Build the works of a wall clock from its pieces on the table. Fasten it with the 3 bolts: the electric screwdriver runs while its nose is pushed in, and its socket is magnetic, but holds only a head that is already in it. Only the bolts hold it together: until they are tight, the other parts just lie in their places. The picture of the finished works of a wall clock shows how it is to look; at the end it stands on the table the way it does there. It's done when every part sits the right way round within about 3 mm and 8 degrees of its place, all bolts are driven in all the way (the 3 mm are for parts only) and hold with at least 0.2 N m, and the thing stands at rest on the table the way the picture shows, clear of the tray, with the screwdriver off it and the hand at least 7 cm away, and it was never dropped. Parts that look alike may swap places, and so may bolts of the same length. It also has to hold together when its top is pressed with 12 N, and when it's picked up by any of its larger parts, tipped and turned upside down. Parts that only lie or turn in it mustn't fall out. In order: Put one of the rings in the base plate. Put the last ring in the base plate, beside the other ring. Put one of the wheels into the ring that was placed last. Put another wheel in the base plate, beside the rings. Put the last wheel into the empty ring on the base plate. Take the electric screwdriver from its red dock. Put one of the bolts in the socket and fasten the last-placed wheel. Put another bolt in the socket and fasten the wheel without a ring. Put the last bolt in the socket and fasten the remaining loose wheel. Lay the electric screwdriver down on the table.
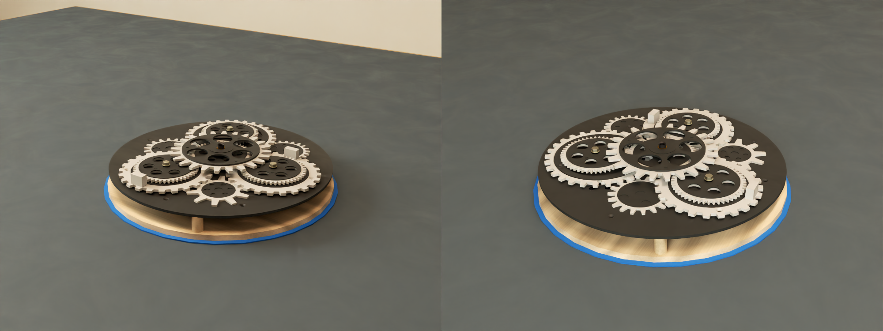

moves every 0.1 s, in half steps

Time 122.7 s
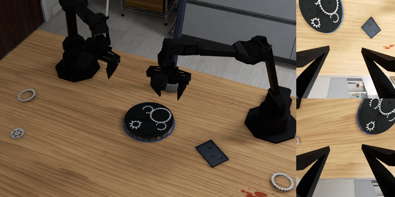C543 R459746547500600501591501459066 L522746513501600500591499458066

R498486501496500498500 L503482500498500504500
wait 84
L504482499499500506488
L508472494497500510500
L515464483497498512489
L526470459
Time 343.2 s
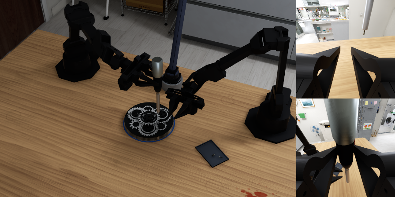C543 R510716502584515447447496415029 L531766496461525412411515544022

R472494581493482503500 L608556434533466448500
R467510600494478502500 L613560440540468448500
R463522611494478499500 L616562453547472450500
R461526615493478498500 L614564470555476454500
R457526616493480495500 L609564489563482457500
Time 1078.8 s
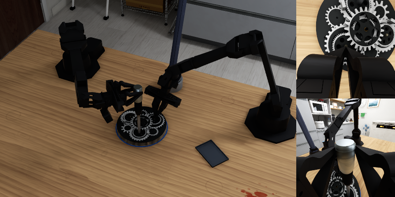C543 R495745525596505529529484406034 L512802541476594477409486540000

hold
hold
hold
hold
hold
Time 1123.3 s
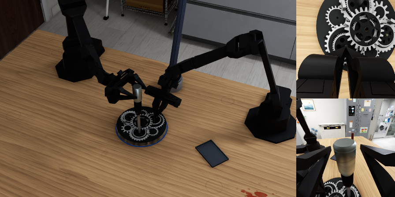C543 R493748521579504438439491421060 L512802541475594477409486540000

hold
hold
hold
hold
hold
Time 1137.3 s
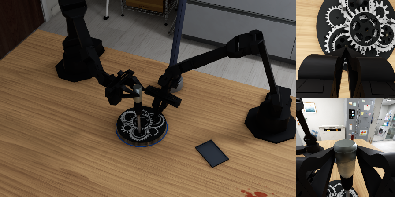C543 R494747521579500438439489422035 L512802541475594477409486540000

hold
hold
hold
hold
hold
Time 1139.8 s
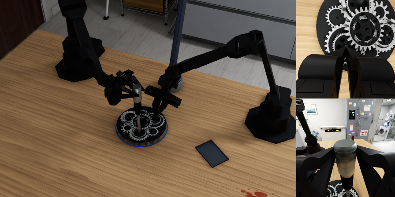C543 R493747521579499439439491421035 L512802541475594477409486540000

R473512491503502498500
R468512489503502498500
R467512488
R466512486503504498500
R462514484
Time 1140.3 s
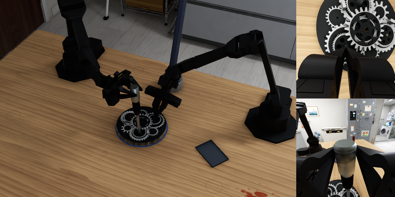C543 R491747521580497441441493420035 L512802541475594477409486540000

R459514481503506498500
R457514481503506498500
R458514480
R458514480
hold
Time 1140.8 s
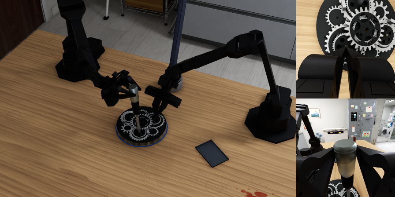C543 R490747521581495442442493419035 L512802541475594477409486540000

hold
hold
hold
R461514477
hold
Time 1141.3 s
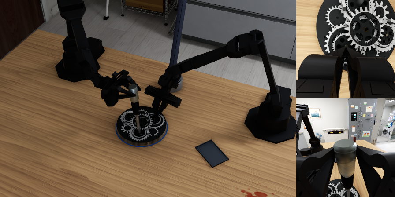C543 R490747521581495442442493419035 L512802541475594477409486540000

hold
hold
hold
hold
hold
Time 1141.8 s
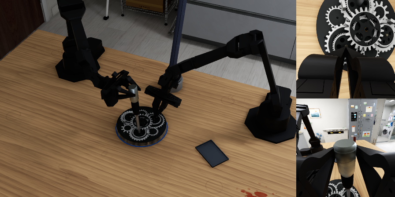C543 R490747521581495442442493419035 L512802541475594477410486540000

hold
hold
hold
hold
hold
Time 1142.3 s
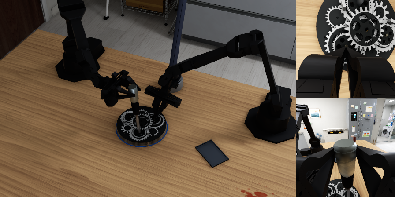C543 R490747521581495442442493419035 L512802541475594477410486540000

hold
hold
hold
hold
hold
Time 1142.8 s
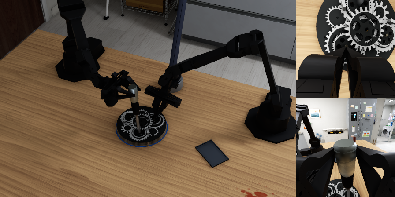C543 R490747521581495442442494419035 L512802541475594477410486540000

hold
hold
hold
hold
hold
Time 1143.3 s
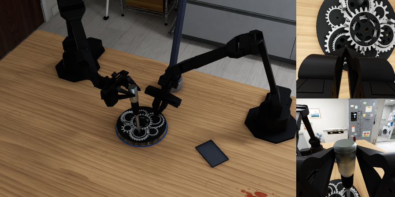C543 R489747521581495442442494419035 L512802541475594477410485540000

hold
hold
hold
hold
hold
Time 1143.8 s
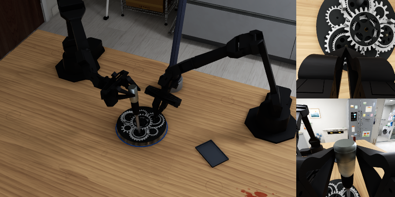C543 R489747521581495442442494419035 L512802541475594477410485540000

hold
hold
hold
hold
hold
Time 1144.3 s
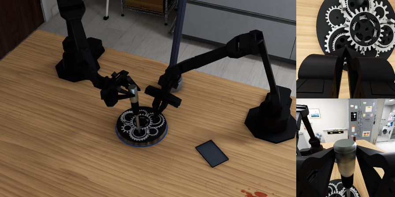C543 R489747521581495442442494419035 L512802541475594477410485540000

hold
hold
hold
hold
hold
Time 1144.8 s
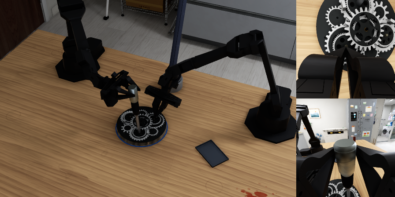C543 R489747521581495442442494419035 L512802541475594477410485540000

hold
hold
hold
hold
hold
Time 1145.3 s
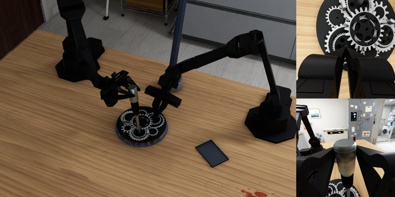C543 R489747521581495442442494419034 L512802541475594477410485540000

R465512479
R463510479
R460510476
R456508474
R453506473
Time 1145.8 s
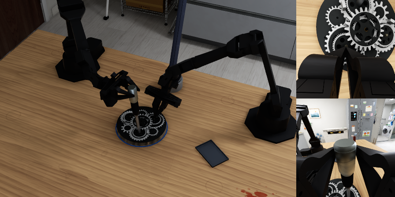C543 R489748521582496442442494419034 L512802541475594477410485540000

R452502472
R451502470
hold
hold
hold
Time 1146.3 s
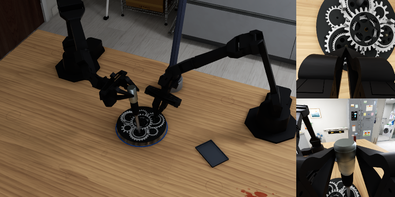C543 R488748521582496443443495418034 L512802541475594477410485540000

hold
hold
hold
hold
R455502472501508502500
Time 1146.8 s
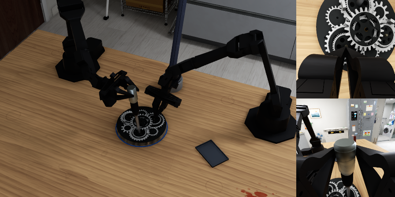C543 R488748521582496443443495418034 L512802541475594477410485540000

R455502472501502502500
R456504474501494502500
R459506474498486501500
R459506474500478500500
R460506476503472500500
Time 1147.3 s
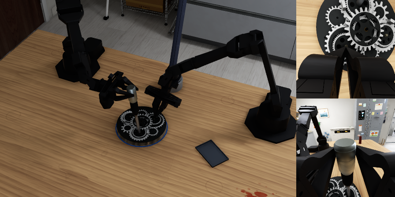C543 R488747521589495456455493411034 L512802541475594477410485540000

R460506476504468502500
R460508476506464501500
R461508477507462499500
R458510477508462501500
R457510478511464501500
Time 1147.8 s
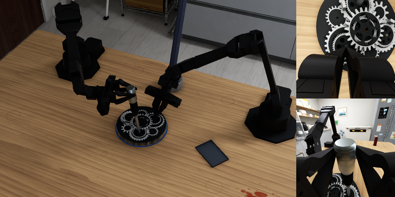C543 R489746522599495485485489402034 L512802541475594477410485540000

R456512477512470503500
R456512477515474503500
R454514475515482503500
R453514476518488503500
R453514476518496503500
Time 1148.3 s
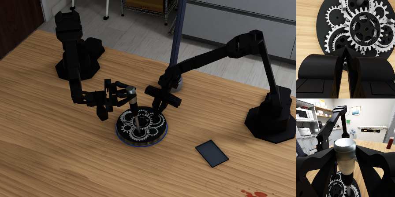C543 R489746523600495505504487401034 L512802541475594477410485540000

hold
hold
hold
hold
hold
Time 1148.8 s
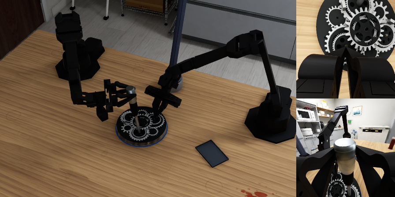C543 R489746523600495507507487401034 L512802541475594477410485540000

hold
hold
hold
hold
hold
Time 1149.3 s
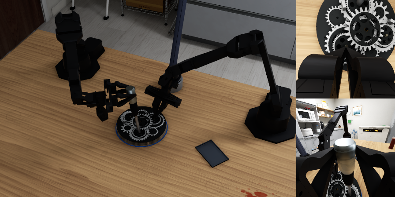C543 R489746523600495507507488401034 L512802541475594477410485540000

hold
hold
hold
hold
hold
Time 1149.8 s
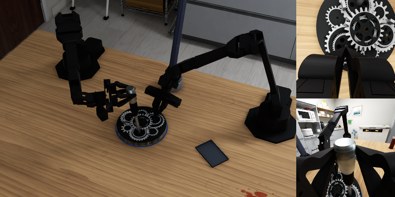C543 R489746523600495508507488401034 L512802541475594477410485540000

hold
hold
hold
hold
hold
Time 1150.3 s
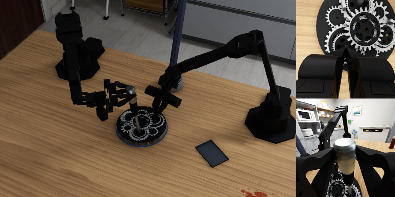C543 R489746523600495508507488401034 L512802541475594477410485540000

hold
hold
hold
hold
hold
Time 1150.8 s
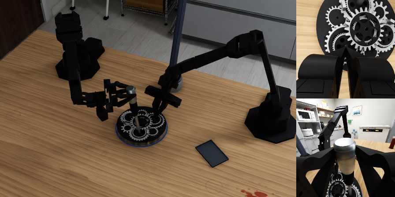C543 R489746523600495508507488401034 L512802541475594477410485540000

hold
hold
hold
hold
hold
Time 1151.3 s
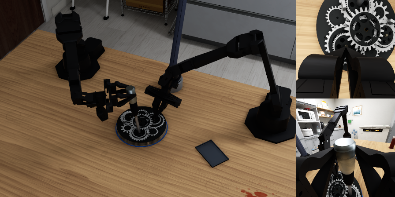C543 R489746523600495508507489401034 L512802541474594477410485540000

hold
hold
hold
hold
hold
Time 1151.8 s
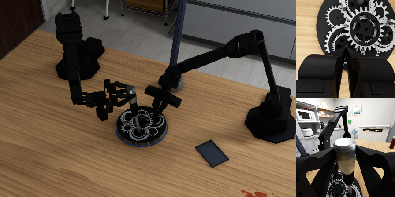C543 R489746523600495508507489401034 L512802541474594477410485540000

hold
hold
hold
hold
hold
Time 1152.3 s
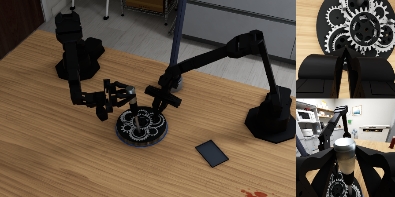C543 R489746523600495507507489401034 L512802541474594477410485540000

hold
hold
hold
hold
hold
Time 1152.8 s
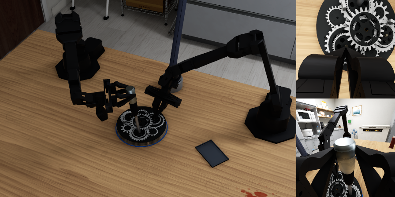C543 R489746523600495507507489401035 L512802541474594477410485540000

hold
hold
R457508475511508504500
R458496477508508504500 L533566507
R463486479505508506500 L533564507
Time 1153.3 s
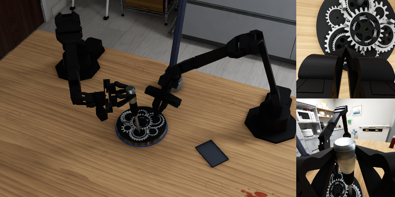C543 R489746523600495507507489401034 L512802541474594477410485540000

R469482481502508506500 L531562506
R475480484 L526558507503498482500
R483478488499508506500 L523554507
R487476493498506507500 L521552507503498485500
R492472496 L519548508
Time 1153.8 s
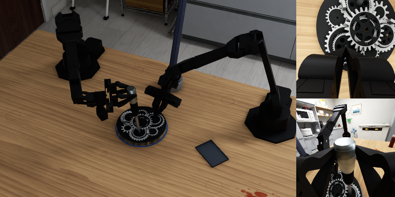C543 R490746523600497507506490401034 L512802541475594478410486540000

R496470498495504507500 L518546506
R501468502494502505500 L516546508503498488500
R505464503493502503500 L516544508
R508462507491500505500 L513542507501498489500
R512458508
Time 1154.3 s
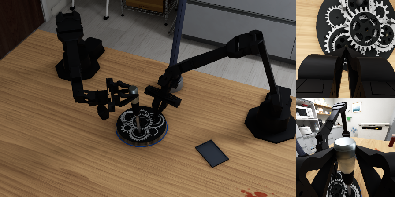C543 R492746523600499506506489401034 L512802541475594478410486540000

R514456512490500503500 L512542508503498490500
R514454512490500503500
R512454511
hold
hold
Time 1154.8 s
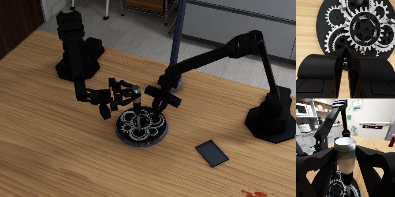C543 R494746523600502507507487401034 L512802541475594478410486540000

hold
R502454509
hold
hold
hold
